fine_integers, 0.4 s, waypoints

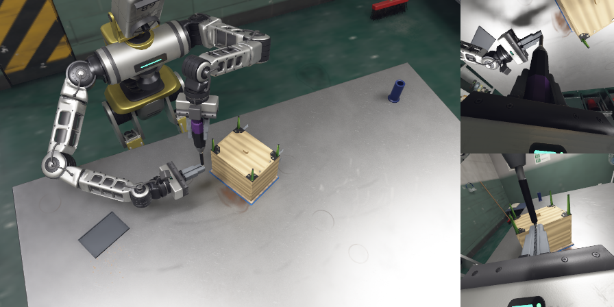R 462 -19 952, -1 100 -9, 100 1 0, 2. L 467 -15 1136, 25 -19 -95, 62 78 1, 34. Base. Camera 1176 -326 2148, -49 29 -82, 52 85 -1
46243,-1886,95197,-12684,-12736,-11587,228,46686,-1466,113644,9347,26802,-1394,3365,0,0,0

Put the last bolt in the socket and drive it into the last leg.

46247,-1881,96111,-12675,-12739,-11597,484,46643,-1451,113782,9342,26793,-1392,2363,-8,-1,-2
